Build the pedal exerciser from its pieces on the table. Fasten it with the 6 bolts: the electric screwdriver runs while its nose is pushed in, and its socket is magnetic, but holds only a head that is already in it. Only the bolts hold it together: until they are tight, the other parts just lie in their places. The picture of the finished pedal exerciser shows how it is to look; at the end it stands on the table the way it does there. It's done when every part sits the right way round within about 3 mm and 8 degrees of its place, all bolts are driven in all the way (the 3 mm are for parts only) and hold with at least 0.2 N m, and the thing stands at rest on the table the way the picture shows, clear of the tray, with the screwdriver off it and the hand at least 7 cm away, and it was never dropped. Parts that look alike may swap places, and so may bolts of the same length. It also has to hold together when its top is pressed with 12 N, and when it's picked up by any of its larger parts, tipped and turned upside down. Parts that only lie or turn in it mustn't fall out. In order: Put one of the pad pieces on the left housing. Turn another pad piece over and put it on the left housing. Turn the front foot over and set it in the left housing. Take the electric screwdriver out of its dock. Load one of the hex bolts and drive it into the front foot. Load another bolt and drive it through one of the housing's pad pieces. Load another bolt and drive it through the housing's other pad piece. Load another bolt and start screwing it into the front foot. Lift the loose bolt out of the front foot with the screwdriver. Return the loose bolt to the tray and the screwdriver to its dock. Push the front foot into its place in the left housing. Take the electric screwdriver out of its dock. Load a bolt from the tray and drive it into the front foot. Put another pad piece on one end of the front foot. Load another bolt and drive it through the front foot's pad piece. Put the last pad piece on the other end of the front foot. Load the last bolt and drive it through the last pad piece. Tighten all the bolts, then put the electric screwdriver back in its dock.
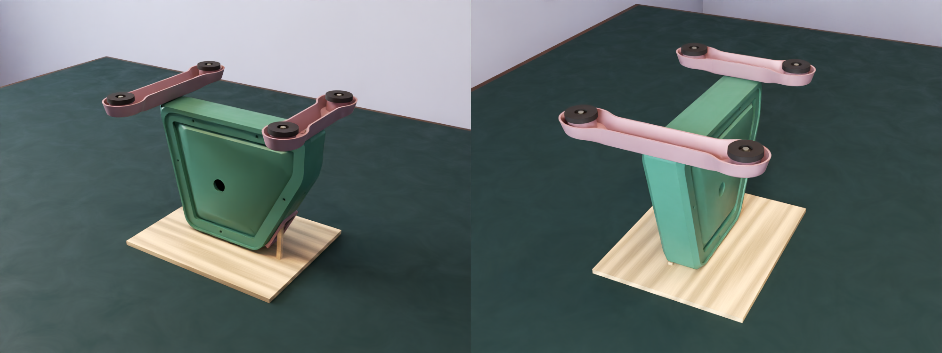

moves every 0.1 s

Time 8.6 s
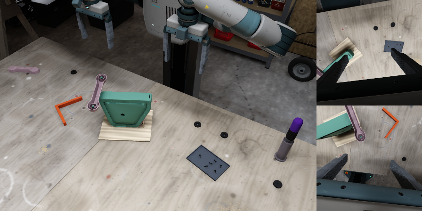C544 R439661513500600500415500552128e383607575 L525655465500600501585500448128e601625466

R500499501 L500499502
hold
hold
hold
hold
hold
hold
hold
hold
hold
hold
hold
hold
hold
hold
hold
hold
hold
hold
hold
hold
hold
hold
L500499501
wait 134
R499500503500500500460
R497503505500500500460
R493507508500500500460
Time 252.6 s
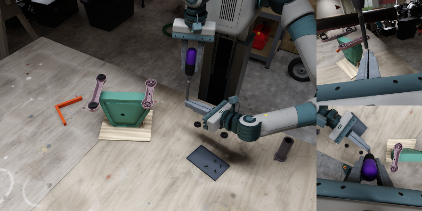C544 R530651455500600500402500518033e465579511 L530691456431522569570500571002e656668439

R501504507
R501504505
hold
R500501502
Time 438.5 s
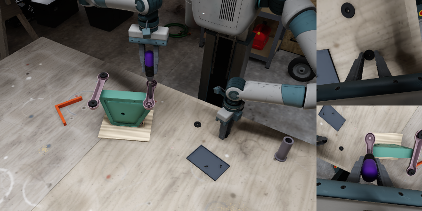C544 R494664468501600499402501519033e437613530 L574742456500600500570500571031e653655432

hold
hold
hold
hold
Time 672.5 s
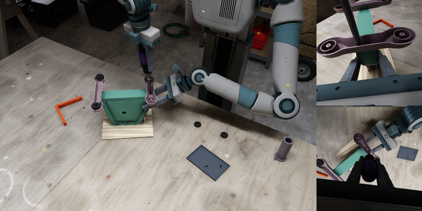C544 R492663472510599505575496434033e436585538 L486713476415552494492499600047e623693454

hold
hold
hold
R501499499500499501500
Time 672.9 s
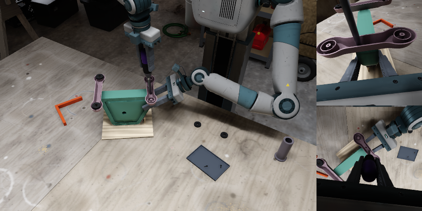C544 R492662472509599505575496434033e437585537 L486713476415552494492499600047e623693454

R501499499499492501500
R501500498499485500500
R501500498500478500500
R502499498500476501500
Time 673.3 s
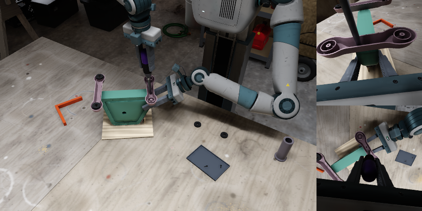C544 R492662472509599506582496444033e437585537 L486713476415552494492499600047e623693454

R503500498500474501500
R503500498500474501500
R503500499500474500500e506503491
R503501499500475501500
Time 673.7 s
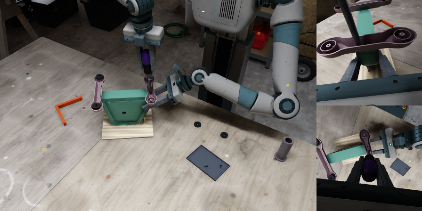C544 R492662471507599508596496471033e438587534 L486713476414551494492499600047e623693454

R503500499500482501500
R503500499501489501500
R502500500501495501500
hold
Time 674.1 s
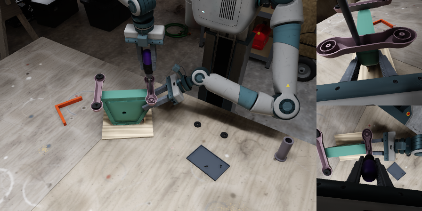C544 R493662471506599508599496483033e439587534 L486713475414551494492499600047e623693454

hold
hold
R501500500
hold
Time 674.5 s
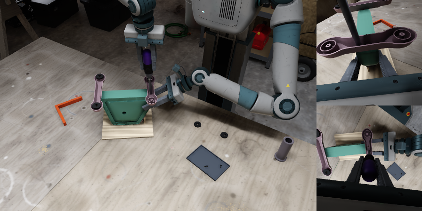C544 R493662471506600508599496484033e439587534 L486713476414551494492499600047e623693454

hold
hold
hold
hold
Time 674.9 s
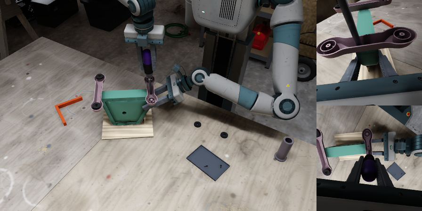C544 R493662471506599508599495484033e439587534 L486713476414551494492499600047e623693454

hold
hold
hold
R502500500501499501500
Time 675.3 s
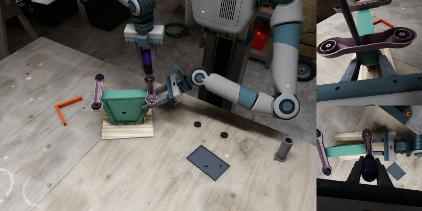C544 R493662471506600508599496484033e439587534 L486713475414551494492499600047e623693454

R502500500501492501500
R502501500501484501500
R503500499501478501500
R503500499501475501500
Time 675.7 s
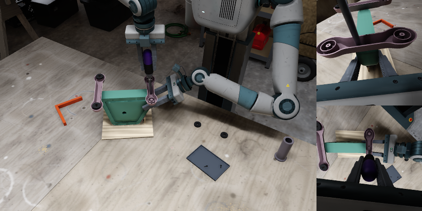C544 R493662471505600509600495499033e439588533 L486713475414551493492499600047e623694454

R503500499501474501500
R503500499501474501500
R503501500501474502500
R503501500501475502500
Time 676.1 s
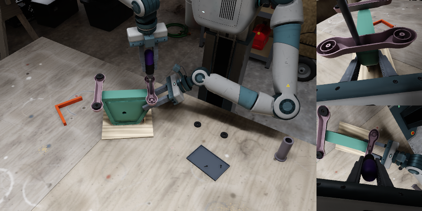C544 R494662470503600509596495526033e440589531 L486713475414551493491498600047e624694454

R502501500501481502500
hold
hold
hold
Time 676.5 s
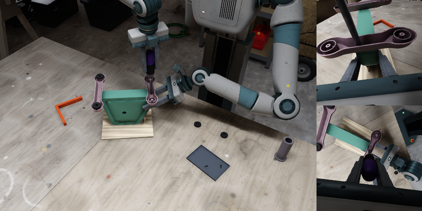C544 R494662470502600509592495538033e440590530 L486713475414551493491499600047e624694455

hold
hold
hold
hold
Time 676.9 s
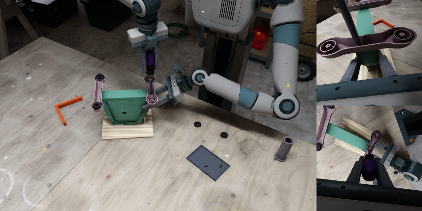C544 R494662470502600509592495538033e440590530 L486713475414551493491499600047e624694455

hold
hold
hold
hold
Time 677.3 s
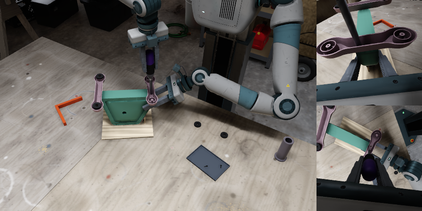C544 R494662470502600509592494538033e440590530 L486713475414551493491499600047e624694455

hold
hold
hold
hold
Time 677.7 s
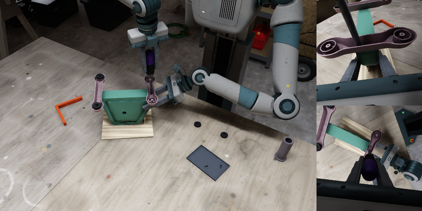C544 R494662470502600509592494538033e440590530 L486713475414551493491499600047e624694455

hold
hold
hold
hold
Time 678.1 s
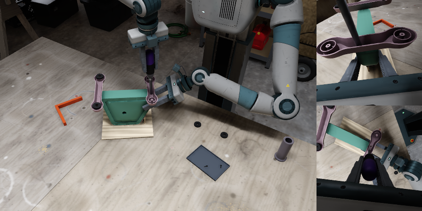C544 R494662470502600509592495538033e440590530 L486713475414551493491499600047e623694454

hold
hold
hold
hold
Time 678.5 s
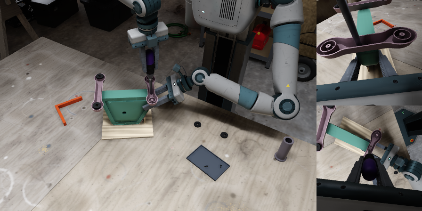C544 R494662470502600510592495538033e440590530 L486713475414551493491499600047e624694455

hold
hold
hold
hold
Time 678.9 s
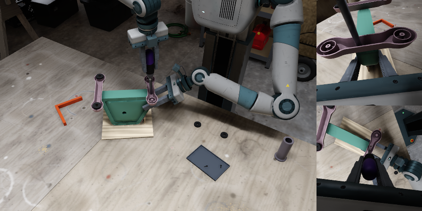C544 R494662470502600509592495538033e440590530 L486713475414551493491499600047e623694454

hold
hold
hold
hold
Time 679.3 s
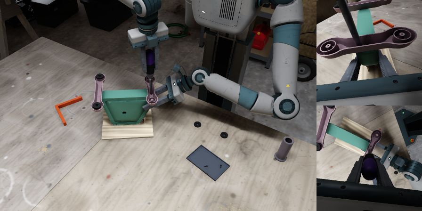C544 R494662470502600509592494538033e440590530 L486713475414551493491499600047e624694454

hold
hold
hold
hold
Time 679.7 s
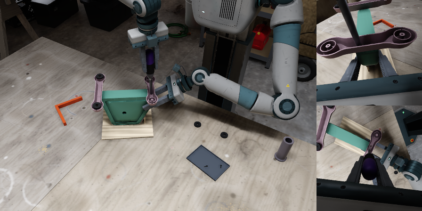C544 R494662470502600509592494538033e440590530 L486713475414551493491499600047e624694455

hold
hold
hold
hold
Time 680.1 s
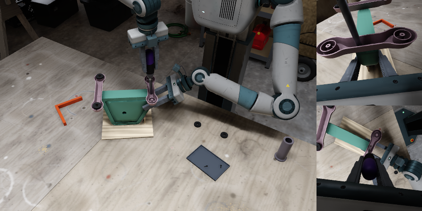C544 R494662470502600509592494538033e440590530 L486713475414551493491499600047e623694455

hold
hold
hold
hold
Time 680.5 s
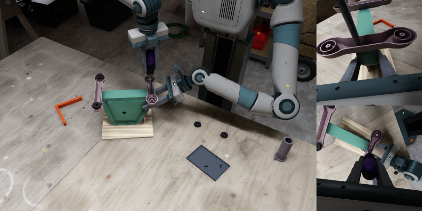C544 R494662470502600509592495538033e440590530 L486713475414551493491499600047e623694454

hold
hold
hold
hold
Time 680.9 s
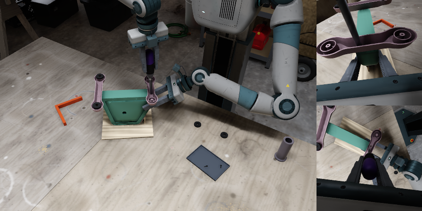C544 R494662470502600509592494538033e440590530 L486713476414551493491499600047e623694455

hold
hold
hold
hold
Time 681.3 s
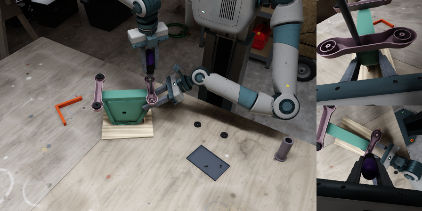C544 R494662470502600509592494538033e440590530 L486713476414551493491499600047e623694455

hold
hold
hold
hold
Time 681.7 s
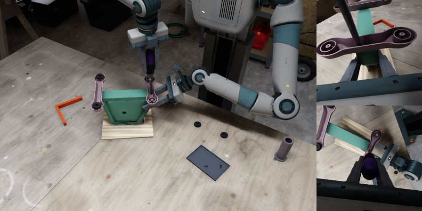C544 R494662470502600509592495538033e440590530 L486713476414551493491499600047e623694455

hold
hold
R501500501501498503500
R501500501501492503500
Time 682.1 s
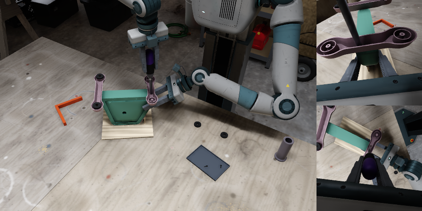C544 R494662470502600509592494539033e440590530 L486713476414551493491499600047e623694455

R502499501501484503500
R503499500501478503500
R503499500501475503500e508498490
R503498501501474503500
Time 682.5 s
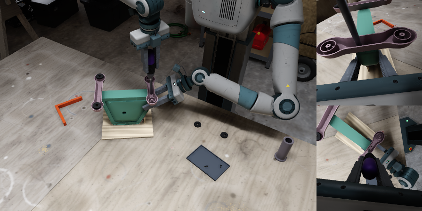C544 R495662470500600509583495555033e441591529 L486713475414551493491499600047e624694455

R502498501501473503500
R502497501500473504500
R502497501501475504500
R501497501501481504500
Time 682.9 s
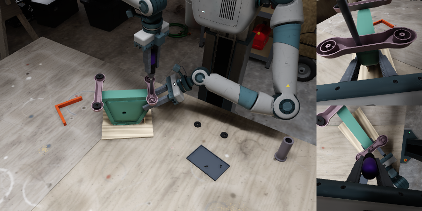C544 R496662470498600508563495578033e441591528 L486713475414550493491499600047e624694455

R501497500
R500497501500495504500
hold
hold
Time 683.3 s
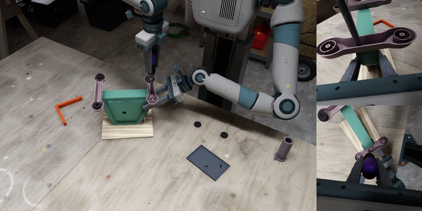C544 R496662470497600508558495581033e441592528 L487713475414551493491499600047e624694455

hold
R500497500
hold
hold
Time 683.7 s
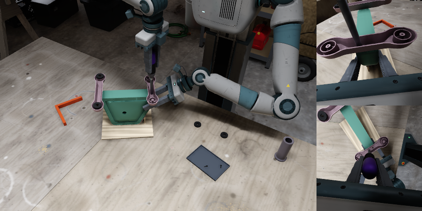C544 R496662470498600508558495581033e441592528 L487713475414551493491499600047e624694455

hold
hold
hold
hold
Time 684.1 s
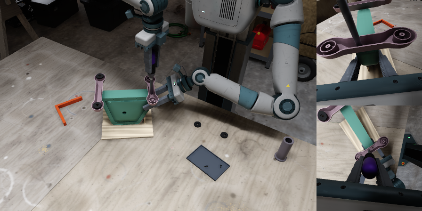C544 R496662470497600508558495581033e441592528 L487713475414551493491499600047e624694455

hold
hold
hold
hold
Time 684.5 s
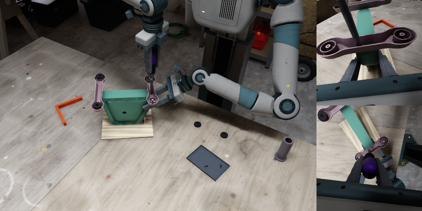C544 R496662470497600508558495581033e441592528 L487713475414551493491499600047e624694455

hold
hold
hold
hold
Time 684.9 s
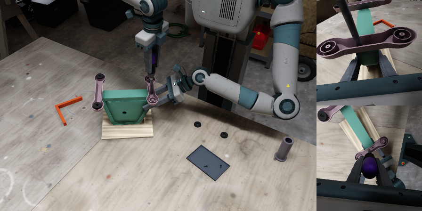C544 R496662470497600508558495581033e441592528 L487713475414551493491499600047e624694455

hold
R500497500500495504500
R501497500500487504500
R502497501500480504500
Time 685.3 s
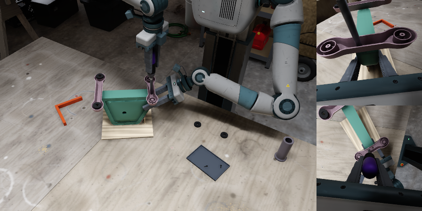C544 R496662470497600508552495585033e441592528 L486713475414551493491499600047e624694455

R502497500499476504500
R502498501499474504500
R502498500499473504500
R501498500499473504500e505497495
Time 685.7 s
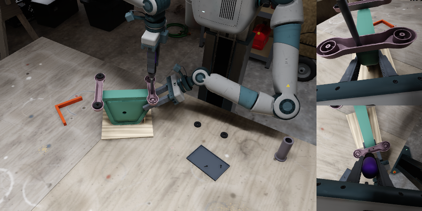C544 R497662471496600507531495595033e441593528 L487713475414550492491499600047e624694455

R501498500499473504500
R501498500498478504500
hold
hold
